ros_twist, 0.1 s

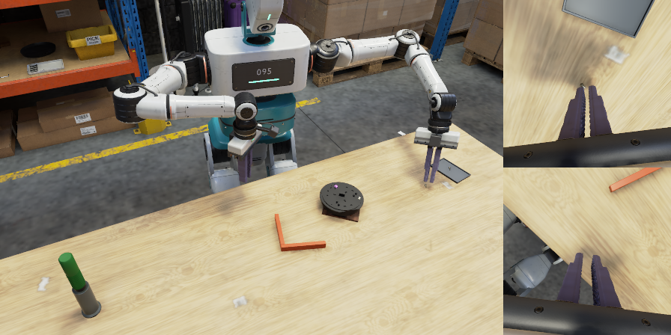R 350 -106 108, -3 -1 -100, 77 -64 -2, 15. L 420 518 37, 34 -9 -94, 66 74 17, 7. Base. Camera 1249 -288 927, -74 17 -65, 22 98 0

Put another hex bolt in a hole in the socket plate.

right_twist: {linear: {x: 0.000, y: 0.000, z: 0.000}, angular: {x: 0.00, y: 0.00, z: 0.00}}
right_gripper: {position: 0.015}
left_twist: {linear: {x: -0.003, y: -0.003, z: -0.004}, angular: {x: -0.63, y: -0.19, z: 1.10}}
left_gripper: {position: 0.009}
cmd_vel: {linear: {x: 0.000, y: 0.000}, angular: {z: 0.00}}
